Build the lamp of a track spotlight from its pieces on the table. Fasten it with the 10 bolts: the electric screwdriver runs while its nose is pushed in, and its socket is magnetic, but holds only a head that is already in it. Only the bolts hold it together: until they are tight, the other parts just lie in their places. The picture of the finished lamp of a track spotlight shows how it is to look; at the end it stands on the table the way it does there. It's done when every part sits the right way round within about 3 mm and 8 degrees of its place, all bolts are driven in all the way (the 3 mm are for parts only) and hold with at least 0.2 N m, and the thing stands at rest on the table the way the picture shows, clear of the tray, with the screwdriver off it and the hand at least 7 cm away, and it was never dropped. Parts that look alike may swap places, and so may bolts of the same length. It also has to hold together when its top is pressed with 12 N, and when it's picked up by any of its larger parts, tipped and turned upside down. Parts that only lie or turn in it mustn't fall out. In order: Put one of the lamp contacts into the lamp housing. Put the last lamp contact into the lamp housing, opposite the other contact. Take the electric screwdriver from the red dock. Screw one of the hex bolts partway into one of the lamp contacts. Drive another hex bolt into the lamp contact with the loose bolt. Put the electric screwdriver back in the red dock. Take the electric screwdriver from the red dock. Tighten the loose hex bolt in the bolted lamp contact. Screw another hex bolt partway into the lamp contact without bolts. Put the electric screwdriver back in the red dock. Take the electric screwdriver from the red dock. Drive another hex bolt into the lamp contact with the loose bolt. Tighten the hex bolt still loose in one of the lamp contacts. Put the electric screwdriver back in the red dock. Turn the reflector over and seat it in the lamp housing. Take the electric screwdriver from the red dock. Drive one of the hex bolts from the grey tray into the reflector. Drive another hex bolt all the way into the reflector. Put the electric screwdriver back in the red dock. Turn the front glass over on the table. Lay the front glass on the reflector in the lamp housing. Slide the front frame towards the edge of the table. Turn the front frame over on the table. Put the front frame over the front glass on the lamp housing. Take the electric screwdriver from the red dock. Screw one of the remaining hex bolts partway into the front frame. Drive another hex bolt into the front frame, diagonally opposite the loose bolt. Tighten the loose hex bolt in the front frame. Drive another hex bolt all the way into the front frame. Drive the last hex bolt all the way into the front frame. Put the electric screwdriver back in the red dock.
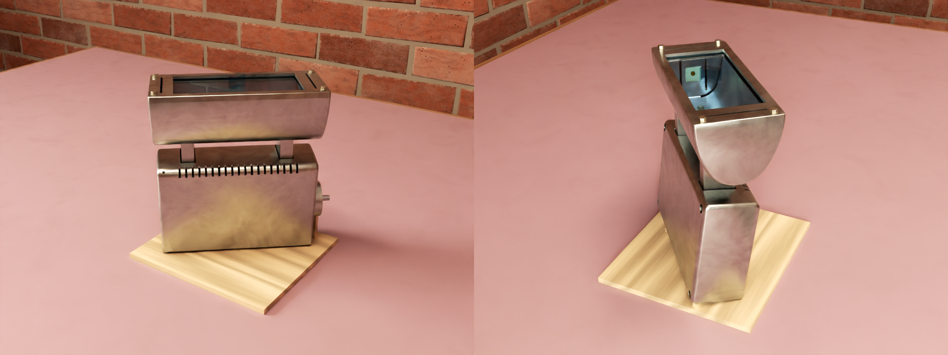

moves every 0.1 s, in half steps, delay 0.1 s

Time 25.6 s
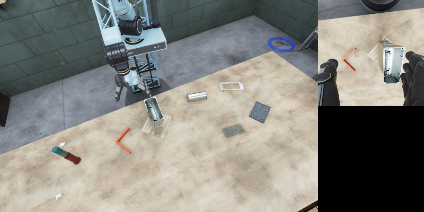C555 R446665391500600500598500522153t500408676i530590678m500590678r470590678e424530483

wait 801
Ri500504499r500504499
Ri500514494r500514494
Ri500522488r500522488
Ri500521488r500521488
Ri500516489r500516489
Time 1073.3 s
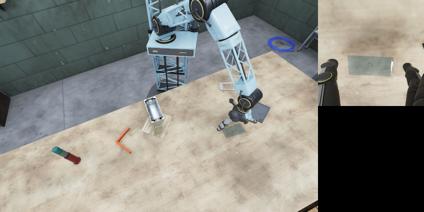C555 R595724365501600501597499525153t500407676i530624657m500590678r470624657e542572426

R499518501
R500520503
R500522503
R499522501
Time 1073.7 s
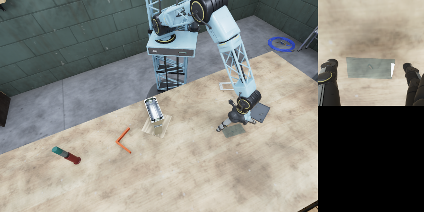C555 R595728365501600501597498525153t500407676i530624657m500590678r470624657e543575425

R499520501
R500516500
R500510500
R500506500
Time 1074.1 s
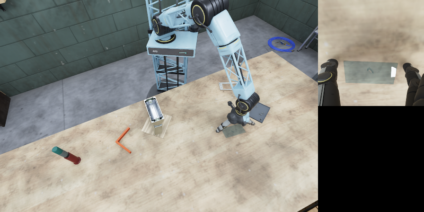C555 R595733366501600501597499525153t500407676i530624657m500590678r470624657e544577423

R499504501
hold
hold
R500500500
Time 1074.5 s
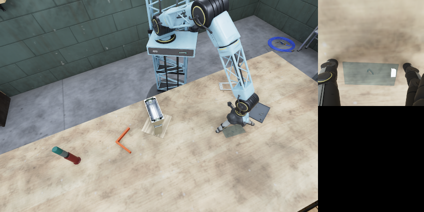C555 R595733366501600501597499525153t500407676i530624657m500590678r470624657e544577423

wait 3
Rt500501500m500499500
Rt500504500m500496500
Rt500507500m500493500
Rt500510499m500491499
Rt500510499m500490499
Rt500509499m500490499
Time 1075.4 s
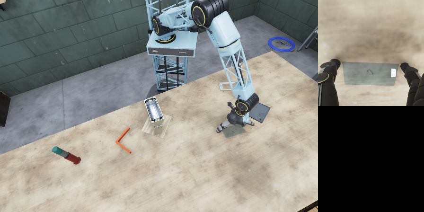C555 R595733366501600501597499525142t500416676i530624657m500581678r470624657e544577423

Rt500508500m500490500
Rt500505500m500495500
Rt500497501i500499501m500495501r500499501
Rt500500502i500495505m500491502r500494505
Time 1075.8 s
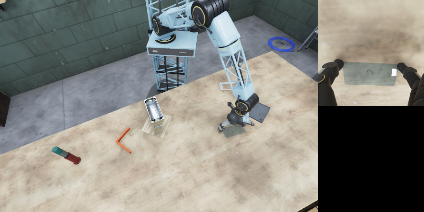C555 R595733366501600501597499525131t500422676i530624657m500575677r470624657e544577423

Ri500493506m500492502r500493506
Rt500507501i500491508m500490501r500492506
Ri500493505m500492501r500492506
Ri500495503r500492506
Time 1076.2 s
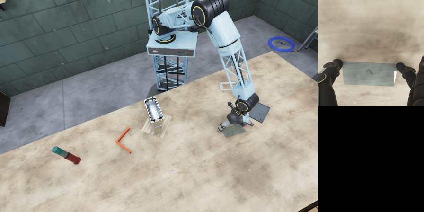C555 R595733366501600501597498525130t500420677i530616665m500573678r470617663e544577423

Rt500505501i500496503m500491501r500492505
Ri500493504r500492505
Rr500492505
R499498501i500497502r500493504
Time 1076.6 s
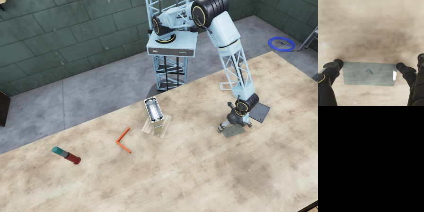C555 R595733366501600501597499525130t500420676i530608670m500573678r470607669e544577423

R499492501501502499500i500496502r500494504
R500482500506504500500i500495502r500496502
R500472500510506502500i500497502
R504470502515514502500i500497502
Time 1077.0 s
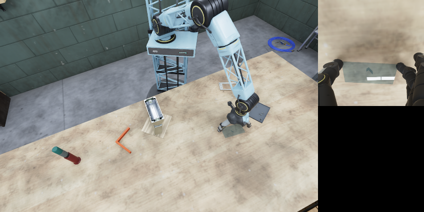C555 R594731366501600503597498523130t500420676i530602673m500573678r470601674e543576423

R506472500520522501500
R507476499527530500500i500498500
R508482500533536500500t500506501
R508488500534540498500i500499500
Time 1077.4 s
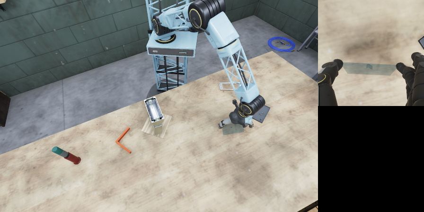C555 R596725366503598519600496504130t500420676i530600674m500573678r470600674e539581419

R508490500534540498500
R506490500536540494500t500505501
R506494500536540491500
R507496499534540487500
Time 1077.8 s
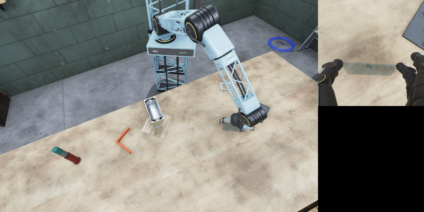C555 R598723367514590541596497474130t500420676i530600674m500573678r470600674e533591412

R509498497535540484500
R509500497536538483500
R506502497536534480500
R504506496535530479500
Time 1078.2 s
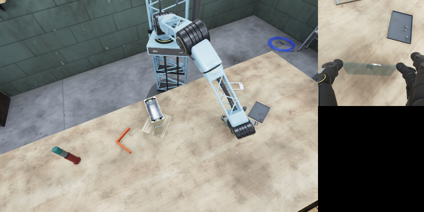C555 R601722367537575555585498447130t500420676i530600674m500573678r470600674e523602405

R500510494529524478500
R496512493522516482500e468552480
R493510490
R489508488500504500500
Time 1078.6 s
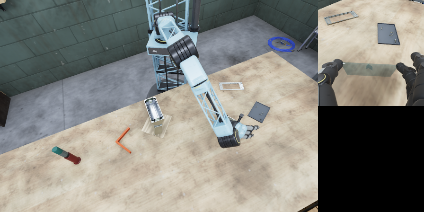C555 R601723365554558561576499435130t500420676i530600674m500573678r470600674e516612401

R485504484493502507500
R484504482487500512500
R485506484478500518500
R486508485474500522500
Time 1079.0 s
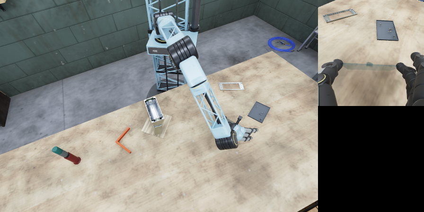C555 R598724362551565557575499434130t500420676i530600674m500572678r470600674e517607402

R488508487469500526500
R489512488466500529500t500506501
R492512491464500531500t500505501
R493516493462498533500
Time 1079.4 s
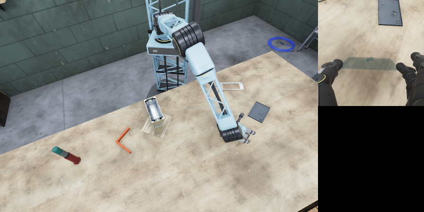C555 R595727358537584540575498434130t500420676i530600674m500573678r470600674e526593409

R496518496461498534500
R496518496461500534500t500506502
R496518498461500534500
R499516499465498530500e589474557
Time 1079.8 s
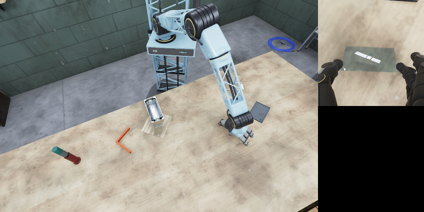C555 R593731356515598515575498434130t500420676i530600674m500573678r470600674e544582420

R501510499474498522500
R500506500485500514500
R501502501493500507500
hold
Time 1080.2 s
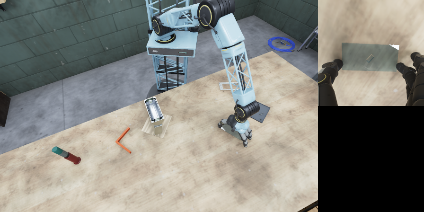C555 R592733356502600500576498435130t500420676i530600674m500573678r470600674e553580426

Rt500505501
hold
hold
Rt500503501m500495501
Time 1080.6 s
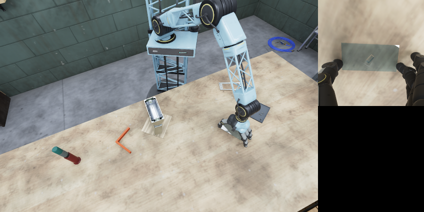C555 R593733356501600499576498435130t500419676i530600674m500573678r470600674e554580426

Rt500501500m500499500
Rt500499500m500501500
hold
Rt500499500m500501500
Rt500499500m500501500
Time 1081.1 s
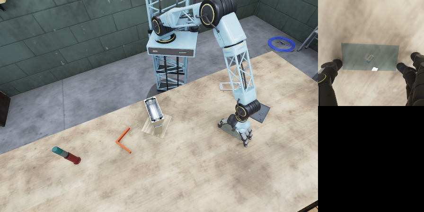C555 R593733356501600499576498435133t500418676i530600674m500574678r470600674e554580427

R497500500t500497500m500502500
Rm500502500
hold
Rt500500501
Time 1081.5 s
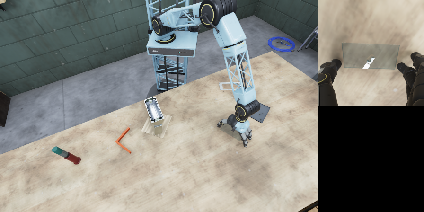C555 R593733356501600499576498435137t500415677i530600674m500576678r470600674e553580426

hold
hold
R500500500
hold
hold
hold
Rt500501500
hold
hold
hold
hold
hold
hold
hold
hold
hold
hold
hold
Rt500501500
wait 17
Rt500500501
hold
hold
hold
hold
hold
hold
Rt500500499
hold
hold
hold
hold
hold
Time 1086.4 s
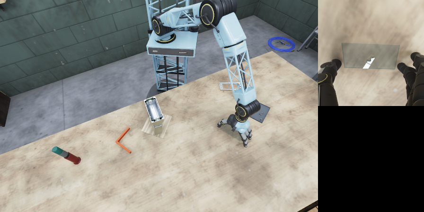C555 R593733356501600499576498435137t500416677i530600674m500576678r470600674e554580426

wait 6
Rt500501501
hold
hold
hold
R500498500t500501500
R500494500
R500486500t500500499i500525483m500503500r500525483
R500478500t500501499
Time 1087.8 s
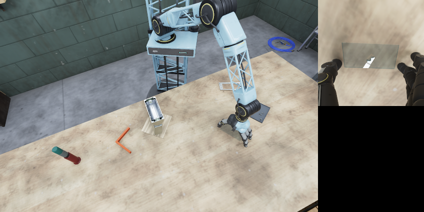C555 R593732356501600499576498435136t500417677i530604672m500576678r470605671e553579427

R500470500m500500501
R499466501m500498500
R499466501500504500500t500504500m500495500
R501468501500506500500t500507500m500495500
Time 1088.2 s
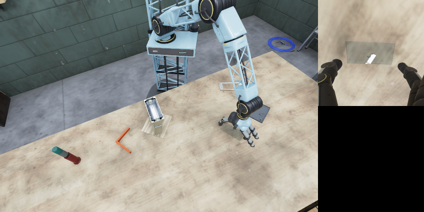C555 R593725356502600499575498434134t500418676i530624657m500576678r470625657e552575429

R501474501500508500500t500510500m500495500
R501480501500510500500t500510499m500495500
R500484503501512501500t500508499m500492500
R503490503501514501500t500507500m500495500
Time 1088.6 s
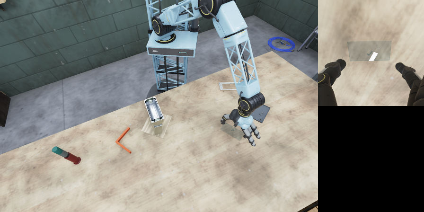C555 R593721356501600499570498429117t500429676i530624657m500569678r470625657e552572431

R504496504500514500500t500506500m500493500
R503498503500516500500t500507500m500495500
R500496503500516500500t500507500m500492500
R500496503500516500500t500508500m500491500
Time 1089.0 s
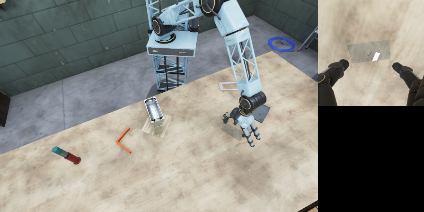C555 R593720357501600499561498421103t500436676i530624657m500562678r470625657e554571433

R501496504500514500500t500507500m500489500
R504496504500514500500t500507500m500489500
R503498503501516501500t500507500m500488500
R501498501501516501500t500507500m500488500
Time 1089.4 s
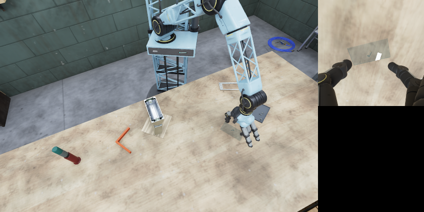C555 R594719358500600499552499414082t500443676i530624657m500549678r470625657e556571434

R501496504500514500500t500507500m500488500
R503496506500514500500t500508500m500489500
R501496504500518500500t500510500m500490500
R503496503500520500500t500511500m500495500
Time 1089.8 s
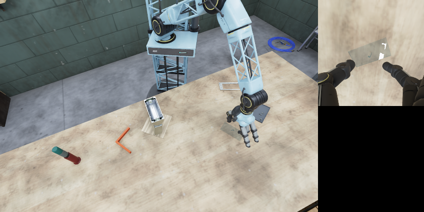C555 R594718359500600499541499409061t500452676i530624657m500536678r470625657e558571436

R501498504500520500500t500512500m500495500
R503504506500520500500t500512500m500495500
R503510506500520500500t500512500
R503514503501518501500t500512500m500495500
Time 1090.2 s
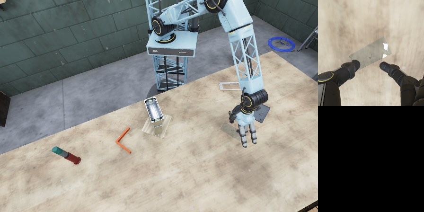C555 R595719360500600499526499403042t500465676i530624657m500530678r470625657e560571437

R500516503501514501500t500511500m500495500
R500520503500510500500t500505500
R501516501499506499500t500505500m500495500
R501512501t500502499m500498499
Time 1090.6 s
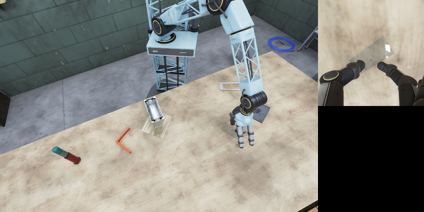C555 R595723360500600499518499402028t500474676i530624657m500525678r470625657e562574437

R500508500500502500500t500509497i500496503m500489496r500496503
Rt500515495i500493506m500480493r500493506
Rt500516495i500492506m500478492r500493506
R499500501t500510497i500492506m500487496r500492506
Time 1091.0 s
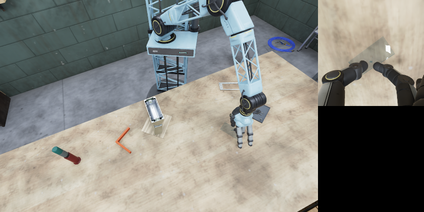C555 R595724360500600500517500401000t500486672i530619662m500507672r470619662e562574436

Rt500490504i500506495m500514506r500505495
Rt500489504
hold
Rr500504497
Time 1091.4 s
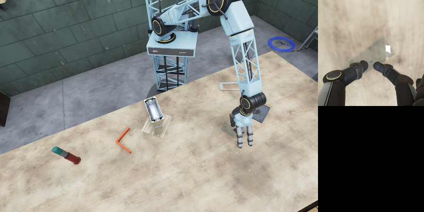C555 R595724360500600499517500401018t500478676i530624658m500520678r470623658e562574436

hold
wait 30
R500502500
R500506500t500501500
R500510500t500502499m500498499
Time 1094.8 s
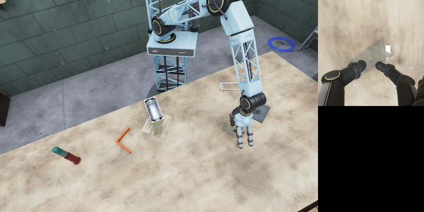C555 R595725360500600499517500401021t500477676i530624657m500521678r470625657e562575436

R499512499t500505498i500497502m500493498r500497503
R501510499t500508497i500493506m500488496r500493506
R501510499t500509497i500493506m500487495r500493506
R500510500t500505499i500492506m500494498r500492506
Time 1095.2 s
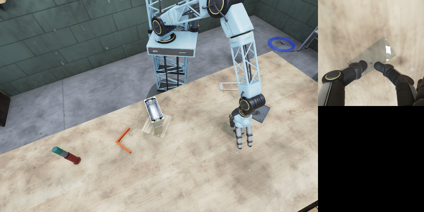C555 R596727360500600500517500401008t500482674i530620660m500513675r470621660e563577435

R499510501t500496502i500506495m500508503r500505495
R500510500m500511505r500507494
R500512500m500509504
R500512500
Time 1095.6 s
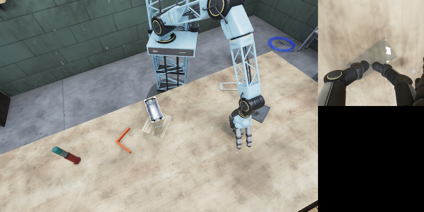C555 R596729360500600499517499401013t500481675i530623658m500517677r470623658e563578434

R499512501
R499510501
R500510500
R500510500
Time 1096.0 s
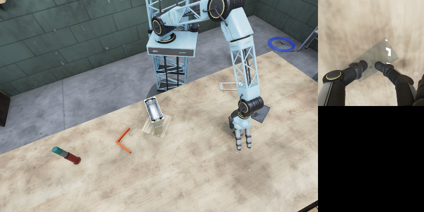C555 R596732360500600500517500401016t500480675i530625657m500519678r470625657e564580434

R500510500
R500500500
Rt500499501
hold
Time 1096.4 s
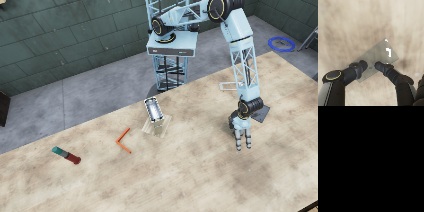C555 R596732360500600500517500401017t500479675i530625657m500519678r470625657e563580433

hold
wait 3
Rt500502500m500497500
Rt500505500m500495500
Rm500494500
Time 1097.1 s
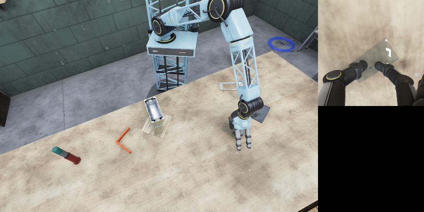C555 R596732360500600500517500401015t500480676i530625657m500518678r470625657e564580433

Rt500505500m500494500
Rt500505500m500494500
Rt500505500m500499500
Rt500501499m500497498
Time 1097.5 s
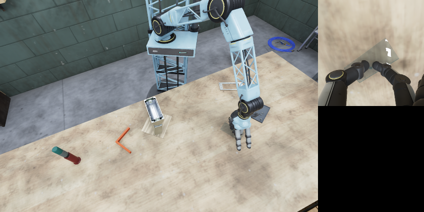C555 R596732360500600500517500401005t500485676i530625657m500513679r470625657e563580433

Rt500506497i500496503m500489495r500496504
Rt500510495i500493506m500481491r500493506
Rt500512494i500493506m500479490r500493506
Rt500512495i500492506r500492506
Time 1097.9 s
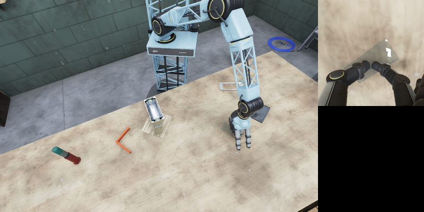C555 R596732360500600500517500401002t500486675i530619662m500511678r470619662e564580433

Ri500492506m500480491r500492506
Ri500492506r500492506
Ri500492505r500492505
R499498501i500492505r500492505
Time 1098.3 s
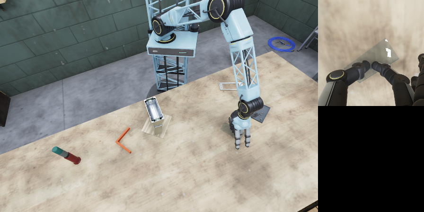C555 R596732360500600500517500401002t500486675i530610668m500511678r470610668e564580433

R500496500i500492505r500492505
R500492500i500492505r500492505
R500488500i500493504r500493504
R500486500i500496502r500496502
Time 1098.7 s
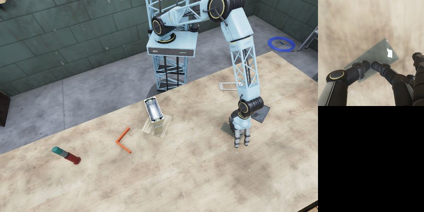C555 R596731360500600499517500401002t500486675i530601674m500511678r470601674e563579434

R500488500
R499492501i500498500r500498500
R499496501i500498501m500481491r500498501
Ri500497501r500497501
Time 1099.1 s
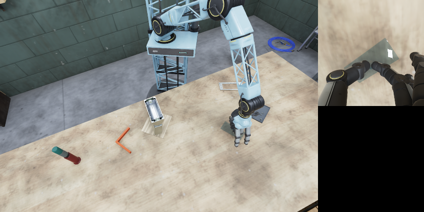C555 R596729360500600499517499401002t500486675i530596676m500511678r470597676e563578434

Ri500497501r500497501
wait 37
R500498500
R500494500
R497488500
R490482498
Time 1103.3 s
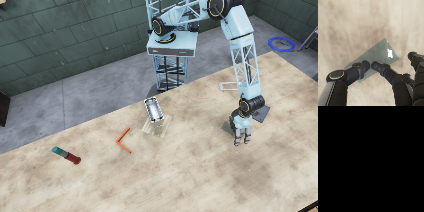C555 R596728360500600499517500401002t500486675i530594676m500511678r470594676e563577435

R483474497
R473464495500504500500
R461456493500506500500
R446450492500506500500
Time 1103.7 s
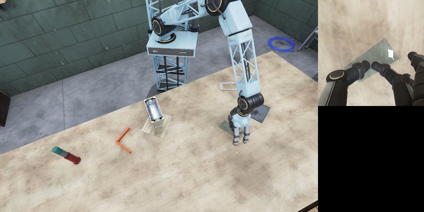C555 R590721359500600499515499401002t500486675i530594676m500511678r470594676e559571436

R435444492500506500500
R422442493503508500500
R417442493503510500500
R412444494500510500500
